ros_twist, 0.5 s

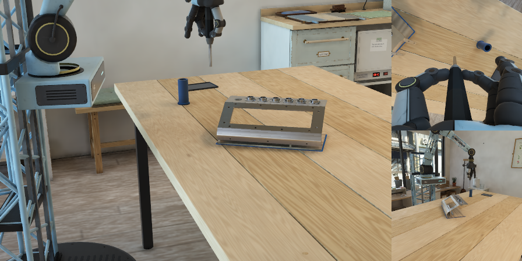R 534 356 274, -2 2 -100, -50 87 3, 21, tips 0 -26 158, 30 95 177, 0 19 160, -30 95 176. Camera 408 -1680 579, 3 95 -31, 100 -4 -3

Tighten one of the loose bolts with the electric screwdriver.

twist: {linear: {x: 0.145, y: -0.163, z: 0.017}, angular: {x: -0.01, y: 0.01, z: -0.04}}
gripper: {position: 0.006}
thumb: {thumb_x: 0.000, thumb_y: 0.000, thumb_z: 0.000}
index: {index_x: 0.000, index_y: 0.000, index_z: 0.000}
middle: {middle_x: 0.000, middle_y: 0.000, middle_z: 0.000}
ring: {ring_x: 0.000, ring_y: 0.000, ring_z: 0.000}
